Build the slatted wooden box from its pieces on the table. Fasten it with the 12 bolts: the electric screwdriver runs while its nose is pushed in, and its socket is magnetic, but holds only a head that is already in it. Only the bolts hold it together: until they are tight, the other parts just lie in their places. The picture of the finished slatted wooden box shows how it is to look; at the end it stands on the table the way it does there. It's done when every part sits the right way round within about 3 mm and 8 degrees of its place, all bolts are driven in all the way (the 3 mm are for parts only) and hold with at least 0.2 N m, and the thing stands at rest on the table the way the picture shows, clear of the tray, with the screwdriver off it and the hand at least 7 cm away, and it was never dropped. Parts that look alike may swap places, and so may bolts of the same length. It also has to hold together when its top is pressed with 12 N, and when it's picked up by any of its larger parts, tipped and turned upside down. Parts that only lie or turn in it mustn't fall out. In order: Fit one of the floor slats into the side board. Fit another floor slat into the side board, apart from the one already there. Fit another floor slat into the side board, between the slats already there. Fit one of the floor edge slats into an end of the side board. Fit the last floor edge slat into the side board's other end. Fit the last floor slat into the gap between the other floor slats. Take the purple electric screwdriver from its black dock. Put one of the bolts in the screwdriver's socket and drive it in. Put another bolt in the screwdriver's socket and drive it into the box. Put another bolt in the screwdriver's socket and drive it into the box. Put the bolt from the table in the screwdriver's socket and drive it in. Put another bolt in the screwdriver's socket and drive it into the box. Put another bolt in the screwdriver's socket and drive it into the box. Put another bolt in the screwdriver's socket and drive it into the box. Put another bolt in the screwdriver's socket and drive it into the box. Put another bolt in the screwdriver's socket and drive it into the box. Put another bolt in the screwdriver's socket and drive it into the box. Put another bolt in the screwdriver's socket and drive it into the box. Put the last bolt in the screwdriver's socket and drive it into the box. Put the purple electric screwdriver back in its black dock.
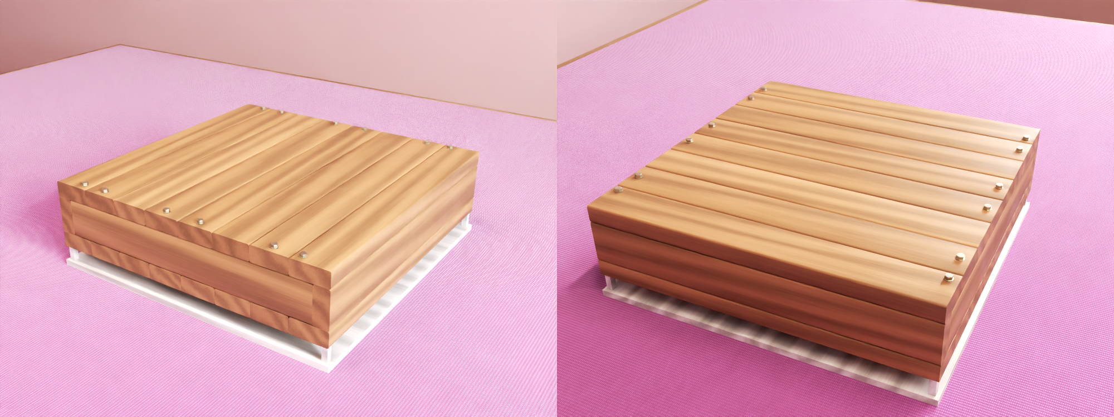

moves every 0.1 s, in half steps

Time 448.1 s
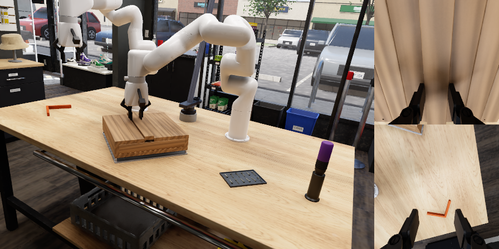C520 R368551579500600499423500437057e414495675 L452604545500600501409500458037e550501547

L500506500
L500504500504500502500
hold
L499502498503500501500
hold
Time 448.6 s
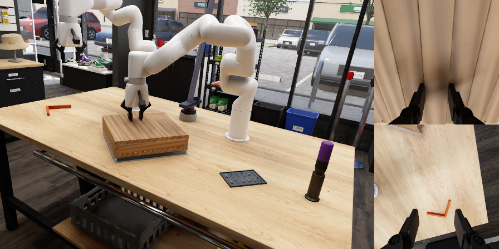C520 R368551579500600499423500437057e414495675 L452605545499600503409500458037e550501546

L498502501501500502500
hold
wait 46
L498500501501500502514
L498500501501500502507
hold
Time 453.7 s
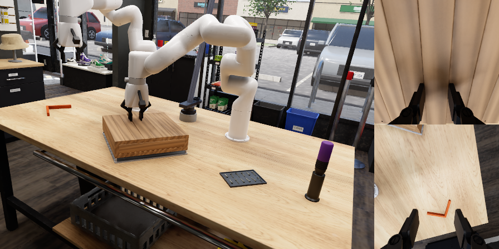C520 R368551579500600499423500437057e414495675 L452605545498600503409500458040e550501547

hold
hold
hold
hold
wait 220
L500496500
